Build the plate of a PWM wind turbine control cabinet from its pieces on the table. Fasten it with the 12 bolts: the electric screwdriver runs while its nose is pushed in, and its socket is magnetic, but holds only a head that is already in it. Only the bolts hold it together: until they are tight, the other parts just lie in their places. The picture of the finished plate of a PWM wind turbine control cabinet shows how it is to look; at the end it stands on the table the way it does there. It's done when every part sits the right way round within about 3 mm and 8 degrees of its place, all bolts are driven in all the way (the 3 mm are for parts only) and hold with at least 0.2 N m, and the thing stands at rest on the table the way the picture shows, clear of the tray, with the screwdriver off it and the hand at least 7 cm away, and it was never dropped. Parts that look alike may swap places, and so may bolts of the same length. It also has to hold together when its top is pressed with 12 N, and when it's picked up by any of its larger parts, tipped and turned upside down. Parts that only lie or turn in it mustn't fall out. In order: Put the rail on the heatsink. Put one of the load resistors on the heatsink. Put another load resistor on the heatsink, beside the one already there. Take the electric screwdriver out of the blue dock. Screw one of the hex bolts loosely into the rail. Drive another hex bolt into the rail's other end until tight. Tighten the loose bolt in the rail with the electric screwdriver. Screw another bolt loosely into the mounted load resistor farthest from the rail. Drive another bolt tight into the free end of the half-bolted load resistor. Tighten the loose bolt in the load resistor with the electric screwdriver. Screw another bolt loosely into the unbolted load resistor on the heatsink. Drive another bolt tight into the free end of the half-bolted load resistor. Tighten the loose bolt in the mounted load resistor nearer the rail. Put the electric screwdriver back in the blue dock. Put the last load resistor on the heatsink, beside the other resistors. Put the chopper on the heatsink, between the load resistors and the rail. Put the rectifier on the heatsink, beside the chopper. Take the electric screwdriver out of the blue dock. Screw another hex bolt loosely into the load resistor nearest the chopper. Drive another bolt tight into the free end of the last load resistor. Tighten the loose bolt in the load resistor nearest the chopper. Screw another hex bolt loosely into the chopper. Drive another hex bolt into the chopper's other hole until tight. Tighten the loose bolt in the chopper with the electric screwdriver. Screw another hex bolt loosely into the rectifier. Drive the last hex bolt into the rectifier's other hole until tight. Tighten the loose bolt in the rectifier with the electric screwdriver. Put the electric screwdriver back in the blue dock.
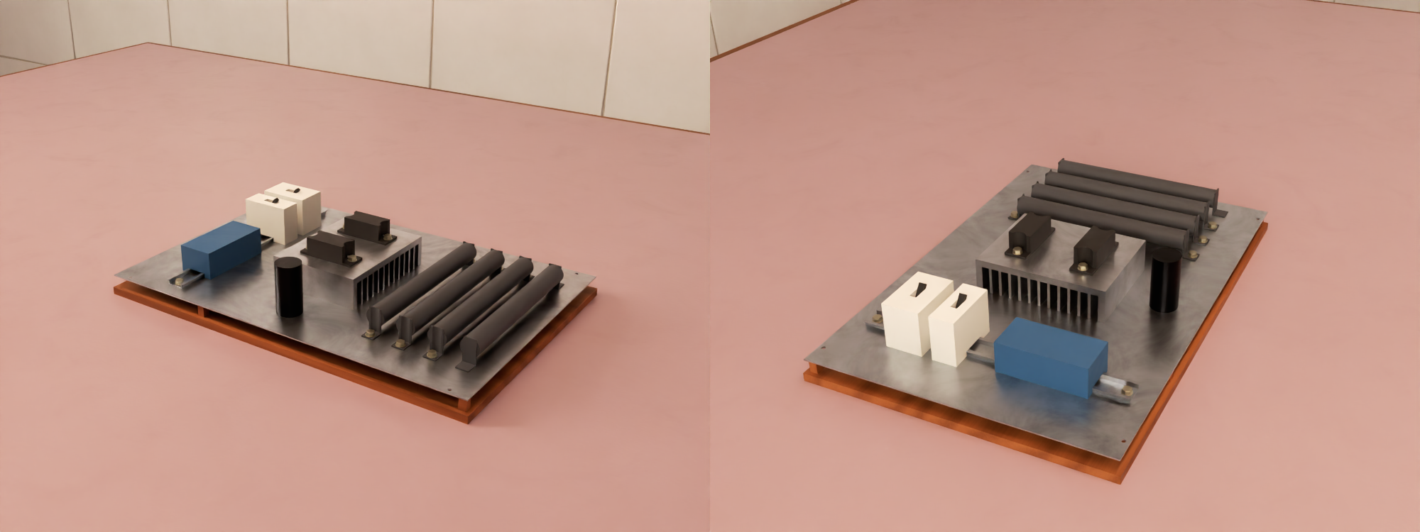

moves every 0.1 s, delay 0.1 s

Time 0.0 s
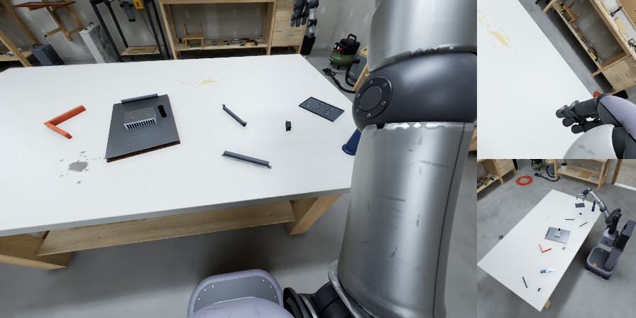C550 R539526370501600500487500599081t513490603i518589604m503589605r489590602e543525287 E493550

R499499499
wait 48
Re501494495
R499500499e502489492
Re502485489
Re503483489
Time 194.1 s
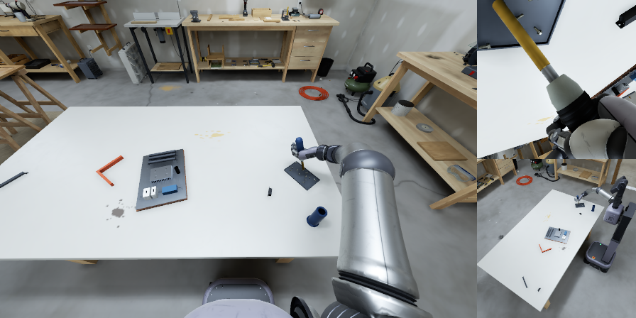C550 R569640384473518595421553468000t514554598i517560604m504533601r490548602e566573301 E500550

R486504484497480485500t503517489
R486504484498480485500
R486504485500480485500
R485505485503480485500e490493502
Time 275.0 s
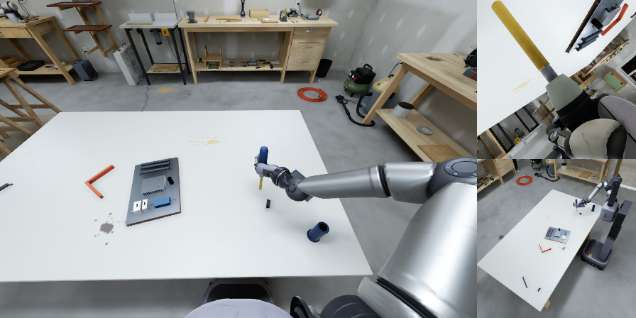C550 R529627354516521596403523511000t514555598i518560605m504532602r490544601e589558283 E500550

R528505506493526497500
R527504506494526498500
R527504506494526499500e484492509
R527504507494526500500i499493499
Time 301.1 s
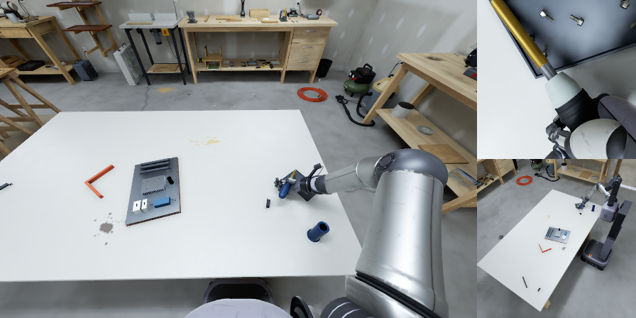C550 R546657352419507558496599484000t514555598i518561605m504533602r490544601e578565294 E500550

hold
hold
hold
R499499499
R498499498
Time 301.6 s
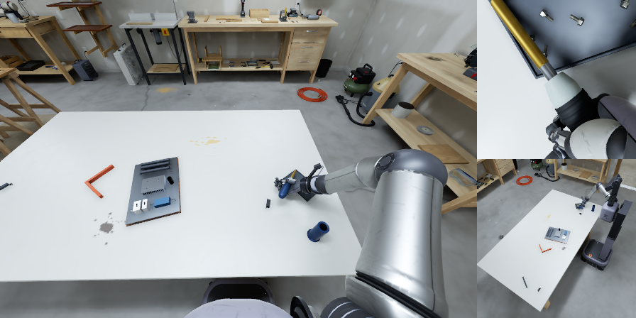C550 R546658352419506558496599484000t514555598i518560605m504533602r490544601e578565294 E500550

R498498498501501503500
R498496498505503508500m501494497
R500496499506504510500
R502496501505503508500
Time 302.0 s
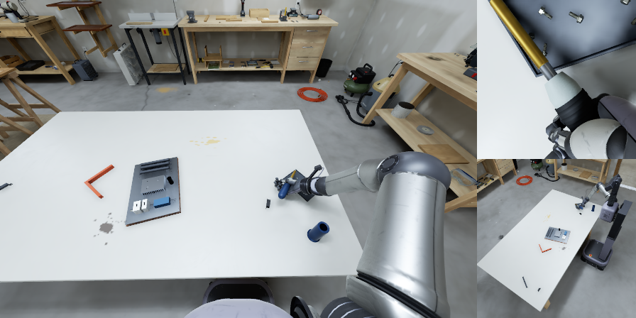C550 R546657351420501560491599486000t514555598i518560605m504533602r490544601e580566293 E500550

R503497502
hold
hold
hold
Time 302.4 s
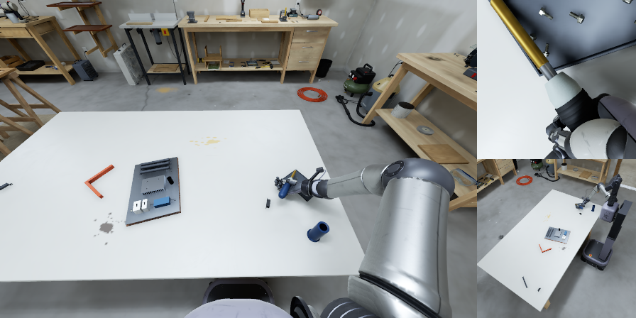C550 R547656352421495562486598490000t514555598i518560605m504533602r490544601e583569291 E500550

R501499500500500500500
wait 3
R498499500
R497499498m501493496
R497498498502501504500
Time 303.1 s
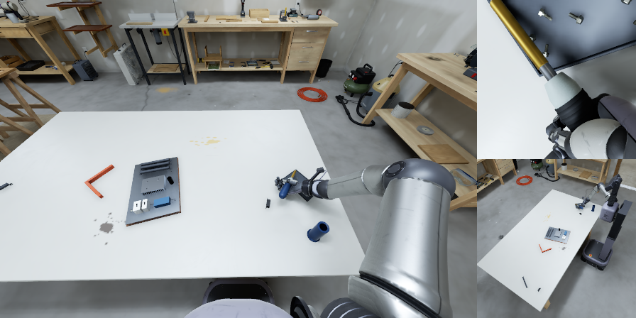C550 R547656352422494562485598490000t514555598i518560605m504533602r490544601e583569291 E500550

R498496498506504509500r500501500
R501496499507504510500
R503496501505503507500r500500501
R503497502m501494496r500499500
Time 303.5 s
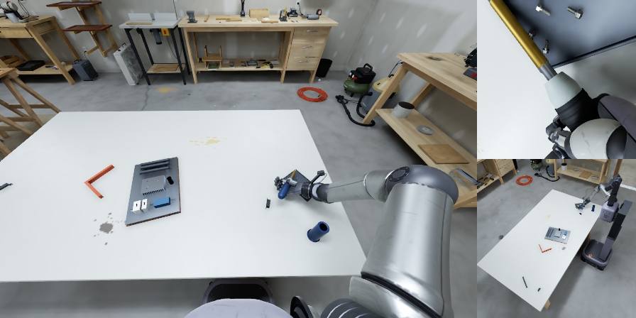C550 R547655352424485564477597496000t514555598i518560605m504533602r490545601e585571289 E500550

Rt502516489
Rr500501500
Rr500501500
Rt502515491
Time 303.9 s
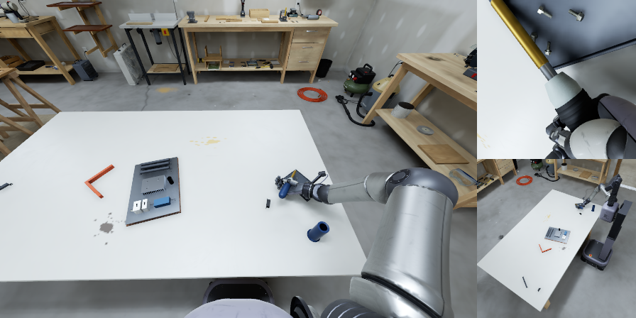C550 R547655352425482564475597498000t514556597i518561605m504532601r490546601e586573289 E500550

Rt502514491r500498499
hold
Rt503517489
R498499499t503516490
R497499498
R497498497r500501501
Rt503517489
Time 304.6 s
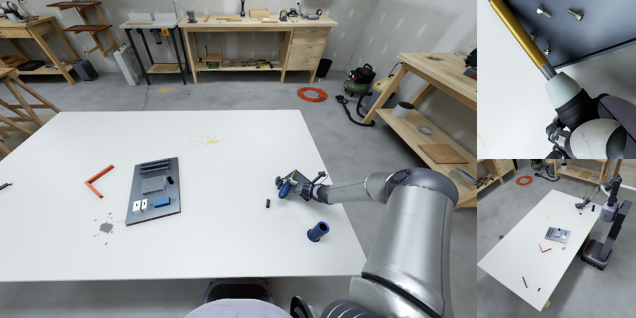C550 R547655352425482564475597498000t514554599i518560605m504532601r490544600e586573289 E500550

R498497497498499497500
R498498497495497494500r500501500
R497500498492495489500
R497502498489493485500
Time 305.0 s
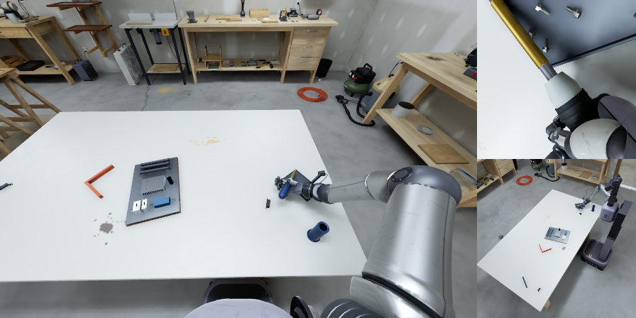C550 R547655351424487563478597495000t514555598i518561605m504532601r489545601e586571289 E500550

R497503498488492483500m501495498r500498499
R497503498488492482500r500497499
R498504498487492481500m501495497
R498504498487491481500m501493496r500500501
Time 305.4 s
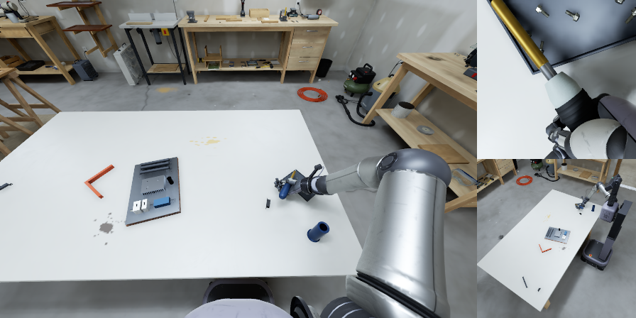C550 R546657350418508557497598481000t514555598i518561605m504533602r489544600e579564293 E500550

R499504498487491481500t502516489r500502501
R499504498487491481500m501494496r500503501
R499503498487491481500
R499503497487491481500t502514491r500499500
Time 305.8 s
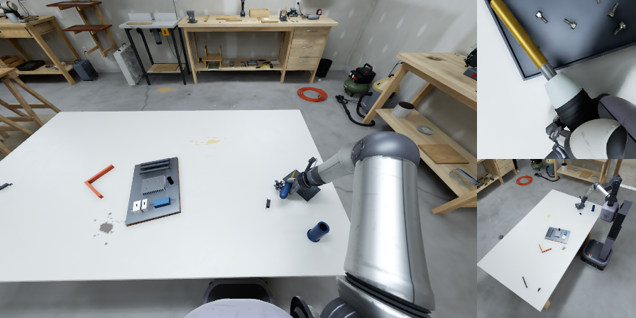C550 R545659349417532546519593468000t514556597i518561605m504532602r489546602e565559298 E500550

R499503497488492481500m501495497r501497499
R499503497488492482500m501496498
R499502497490493484500r500500499
R499501498492494487500m501495498r500501500
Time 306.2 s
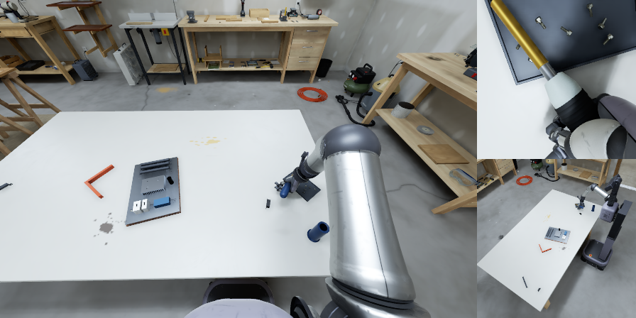C550 R546662348422554532539582459000t514555598i518561605m504532601r490544601e551558302 E500550

R499501499m501494497
R499502501497498496500r500499500
R501501502r500498499
R502500503m501494496
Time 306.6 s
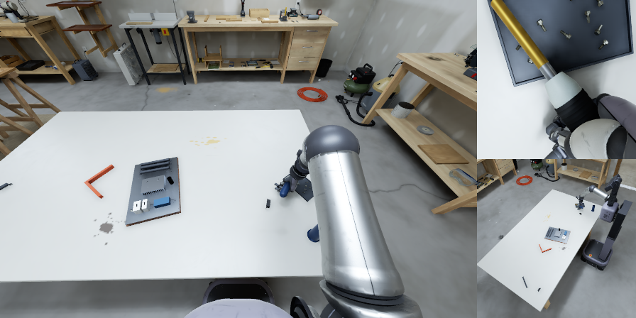C550 R546663348426562526548576456000t514555598i518561605m504533602r490545601e544559303 E500550

R502499502
R501499501501501500500
R500499501504503504500r500500501
R499498502508505508500i500492498
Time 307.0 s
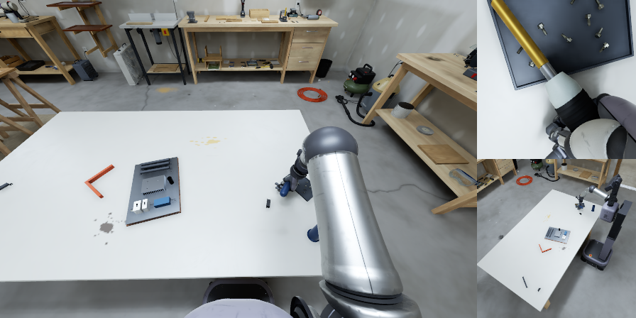C550 R546663349426562526548576456000t514555598i518561605m504532601r490543600e544560304 E500550

R499497503511506512500r500501501
R500496503512506514500r500502501
R500495503512507515500i499493499r500503501e544499491
R500495503512507515500r500501500
